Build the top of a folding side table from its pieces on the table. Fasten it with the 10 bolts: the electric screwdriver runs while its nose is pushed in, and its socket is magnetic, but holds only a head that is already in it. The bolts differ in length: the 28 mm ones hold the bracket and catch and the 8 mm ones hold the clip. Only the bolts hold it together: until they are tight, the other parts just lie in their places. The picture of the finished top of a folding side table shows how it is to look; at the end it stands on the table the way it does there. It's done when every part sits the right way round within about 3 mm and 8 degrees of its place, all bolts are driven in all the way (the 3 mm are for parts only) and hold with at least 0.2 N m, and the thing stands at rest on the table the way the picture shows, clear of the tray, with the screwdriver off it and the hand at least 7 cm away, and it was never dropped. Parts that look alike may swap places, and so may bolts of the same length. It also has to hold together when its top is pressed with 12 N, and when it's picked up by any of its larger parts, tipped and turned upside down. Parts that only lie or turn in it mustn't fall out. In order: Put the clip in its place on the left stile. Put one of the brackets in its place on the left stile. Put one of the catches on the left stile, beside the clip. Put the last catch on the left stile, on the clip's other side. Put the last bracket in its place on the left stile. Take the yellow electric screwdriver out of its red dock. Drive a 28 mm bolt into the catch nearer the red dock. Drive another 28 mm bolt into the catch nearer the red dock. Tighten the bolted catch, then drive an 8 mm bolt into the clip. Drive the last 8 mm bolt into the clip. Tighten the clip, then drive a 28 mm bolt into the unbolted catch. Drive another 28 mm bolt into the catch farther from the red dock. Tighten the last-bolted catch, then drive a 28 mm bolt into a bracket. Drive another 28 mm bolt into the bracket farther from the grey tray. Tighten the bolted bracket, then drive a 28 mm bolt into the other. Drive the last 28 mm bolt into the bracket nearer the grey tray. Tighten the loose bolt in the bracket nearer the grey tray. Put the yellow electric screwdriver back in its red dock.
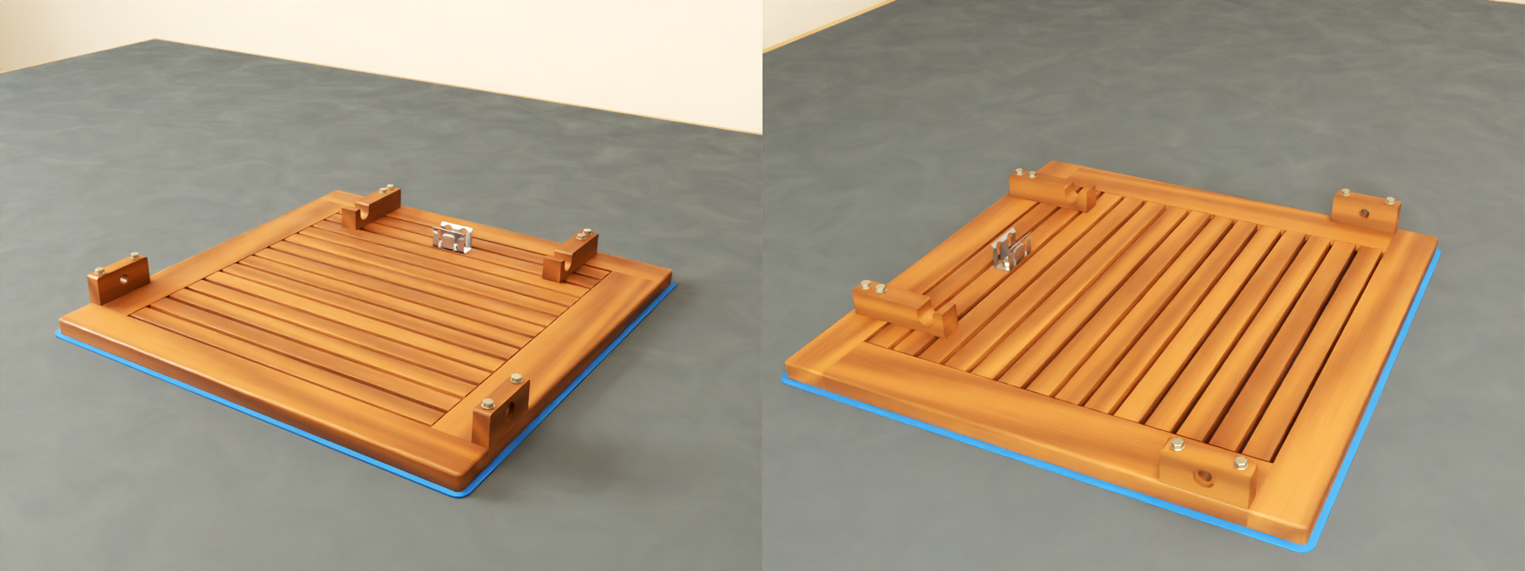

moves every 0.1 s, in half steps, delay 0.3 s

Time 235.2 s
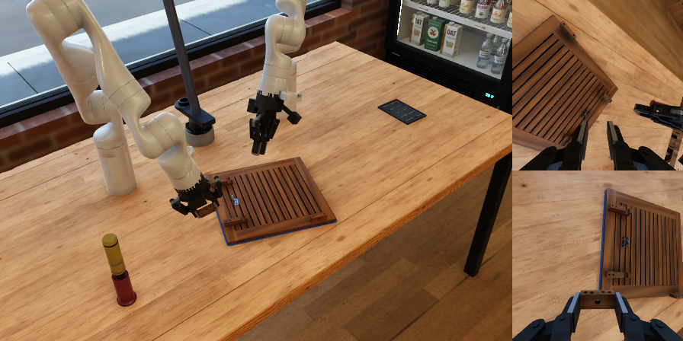C537 R459721507521593531589469533044e395590510 L493702543474588461452453425027e527579633

R518500518502468481500
R518502518501468479500e476528462
R518502518501468479500
R518500518500470478500
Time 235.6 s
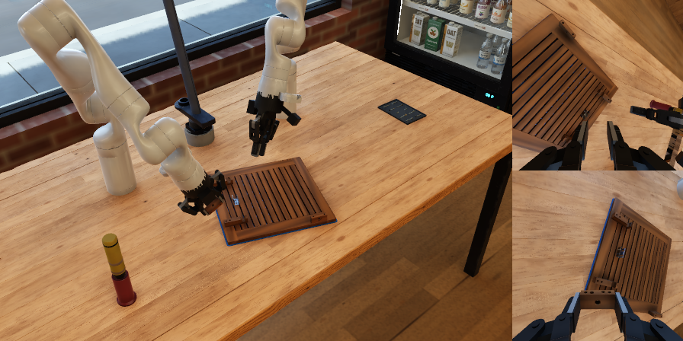C537 R463720510524590537576459550044e392594504 L492702543474588461453453425027e527580632

R520496518500470478500
R517496519500470478500
R518496518500470476500
R517494519500472476500
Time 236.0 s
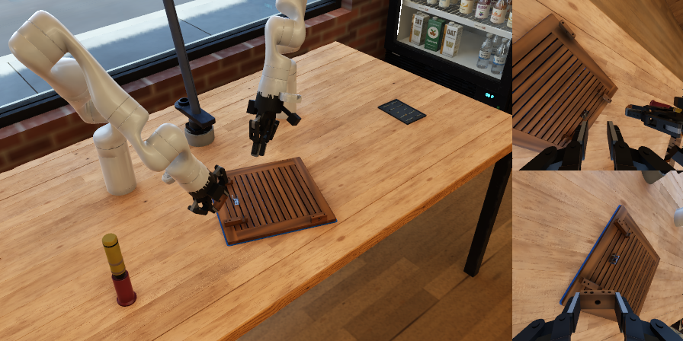C537 R466720514528586543556449565044e388600497 L492702543474588461453453425027e527580632

R518492518499472475500
R517490519499472475500
R518490518497472474500
R518490518498472472500
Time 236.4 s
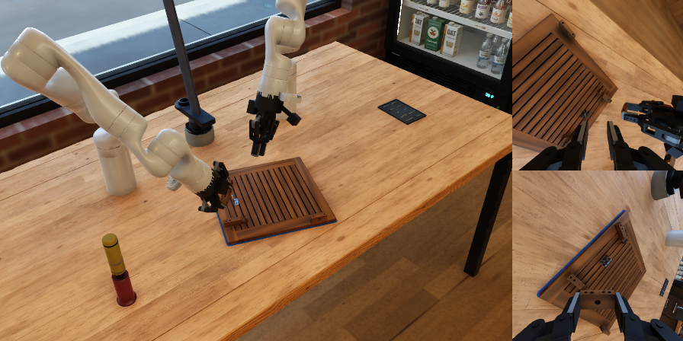C537 R470719519533580550528441576044e384606491 L492702543474588461453453425027e527580632

R520490518498472472500
R518490518499474475500
R517490519497474474500
R516490517496474471500
